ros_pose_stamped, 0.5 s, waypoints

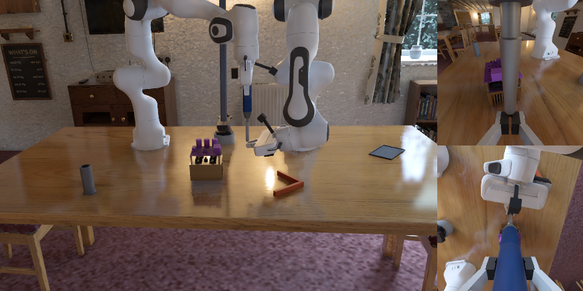R 396 128 332, 0 1 -100, 100 0 0, 32. L 396 138 128, -17 -96 -22, -98 17 1, 3. Camera 1678 177 585, -93 -12 -34, -11 99 -4
right_pose: {position: {x: 0.3956, y: 0.1282, z: 0.3322}, orientation: {x: -0.706, y: -0.709, z: -0.003, w: 0.006}}
right_gripper: {position: 0.0321}
left_pose: {position: {x: 0.3964, y: 0.1379, z: 0.1284}, orientation: {x: 0.503, y: -0.597, z: 0.400, w: 0.480}}
left_gripper: {position: 0.0028}

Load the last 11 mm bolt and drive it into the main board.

right_pose: {position: {x: 0.3958, y: 0.1282, z: 0.3241}, orientation: {x: -0.706, y: -0.708, z: -0.004, w: 0.005}}
right_gripper: {position: 0.0000}
left_pose: {position: {x: 0.3964, y: 0.1380, z: 0.1301}, orientation: {x: 0.502, y: -0.599, z: 0.402, w: 0.477}}
left_gripper: {position: 0.0002}
